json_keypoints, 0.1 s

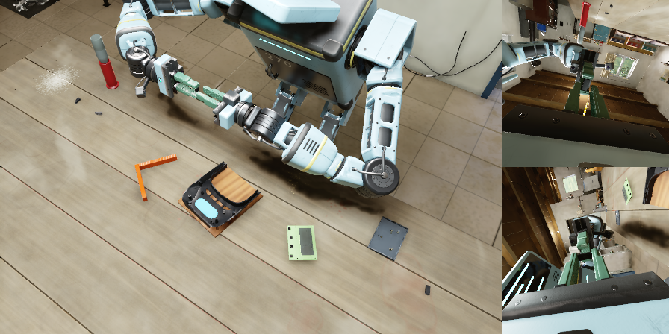R 412 -141 269, 1 100 0, 1 0 -100, 26. L 412 -108 271, -1 -100 0, 100 -1 1, 18. Base. Camera 1034 471 1062, -49 -34 -80, -56 83 -1
{"right": {"points": [410.9, -261.1, 268.9, 412.2, -141.1, 291.6, 412.6, -141.1, 246.1]}, "left": {"points": [413.9, 11.8, 270.9, 431.4, -108.4, 271.1, 393.2, -107.9, 270.8]}, "base": [0.0, 0.0, 0.000]}

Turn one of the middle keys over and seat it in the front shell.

{"right": {"points": [413.6, -265.6, 268.5, 415.0, -144.9, 284.4, 415.1, -146.5, 243.5]}, "left": {"points": [414.7, 36.1, 270.3, 432.3, -84.1, 267.8, 394.0, -83.6, 268.6]}}
